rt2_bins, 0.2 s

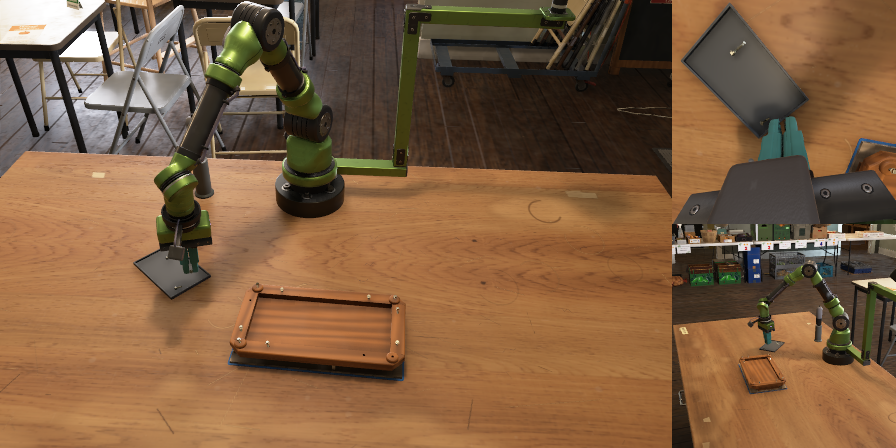R 329 -208 61, -13 -7 -99, -31 95 -2, 6. Camera 1165 121 830, -79 -4 -61, -6 100 1

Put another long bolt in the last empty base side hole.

0 139 141 132 137 101 172 254
